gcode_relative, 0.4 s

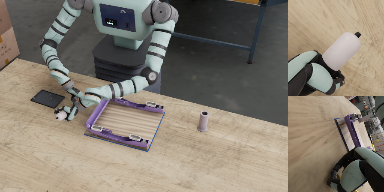R 435 -77 -1, 30 4 -95, -16 99 -1, 0, tips 16 33 90, 16 42 91, 6 37 53. L 564 -113 64, 13 -99 -7, -40 -12 91, 0, tips 13 -32 102, 17 -37 103, 3 -36 101. Base. Camera 1477 688 1132, -71 -28 -64, -37 93 1

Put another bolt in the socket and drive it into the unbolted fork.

T1 G91 G1 X0.2 Y-0.3 Z0.2
T1 M100 (thumb) -1.4 -0.3 -0.1
T2 G91 G1 X3.3 Y0.2 Z1.0
